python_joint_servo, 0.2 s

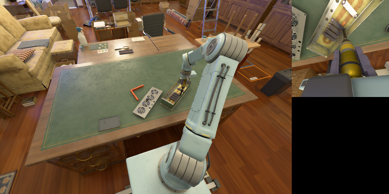R joints 45 45 22 92 -36 56 -25, 540 -287 929, -2 0 -100, -8 -100 0, 32. Torso joints 539. Base. Camera 13 161 1523, 62 -20 -76, -30 -95 0
arm.servo_j([0.779, 0.782, 0.381, 1.599, -0.632, 0.979, -0.433])
arm.gripper.move(0.032)
torso.move(0.539)
base.move(0.000, 0.000, 0.000)

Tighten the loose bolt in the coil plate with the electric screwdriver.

arm.servo_j([0.781, 0.781, 0.381, 1.604, -0.631, 0.973, -0.432])
arm.gripper.move(0.000)
